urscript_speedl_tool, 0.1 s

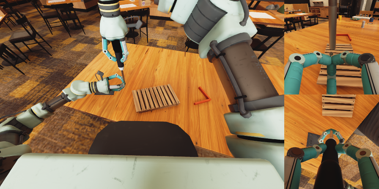R -97 241 374, -1 100 1, -24 1 -97, 22, tips 0 -20 146, 14 8 146, -18 11 146. L -98 408 378, 95 10 29, 30 -49 -82, 0, tips 0 7 133, 6 -5 133, -7 -4 133. Base. Camera 597, 0 81 58, 100 0 0

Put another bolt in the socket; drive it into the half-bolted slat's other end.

speedl(in_tool([0.000, 0.000, 0.000, 0.00, 0.00, 0.00]), a=5) # right
rq_move(242) # right
set_thumb([0.000, 0.000, 0.000]) # right
set_index([0.000, 0.000, 0.000]) # right
set_middle([0.000, 0.000, 0.000]) # right
speedl(in_tool([0.000, 0.000, 0.000, 0.00, 0.00, 0.00]), a=5) # left
rq_move(255) # left
set_thumb([0.000, 0.000, 0.000]) # left
set_index([0.000, 0.000, 0.000]) # left
set_middle([0.000, 0.000, 0.000]) # left
set_base([0.000, 0.000, 0.00])
